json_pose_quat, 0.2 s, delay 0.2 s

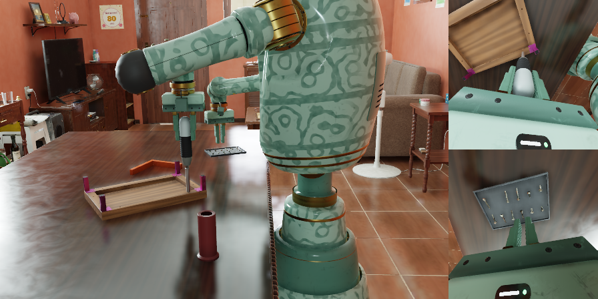R 461 -417 46, -1 1 -100, 76 64 0, 10. L 343 122 193, 0 -2 -100, -95 -30 0, 32. Base. Camera -227 1250 483, 36 -90 -26, -93 -37 -3
{"right": {"position": [0.461, -0.417, 0.046], "rotation": [0.004, -0.422, -0.907, -0.002], "gripper": 0.010}, "left": {"position": [0.343, 0.122, 0.193], "rotation": [0.005, 0.806, -0.592, 0.007], "gripper": 0.032}, "base": [0.000, 0.000, 0.000]}

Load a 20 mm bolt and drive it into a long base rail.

{"left": {"position": [0.343, 0.123, 0.188], "rotation": [0.005, 0.806, -0.592, 0.006], "gripper": 0.022}}
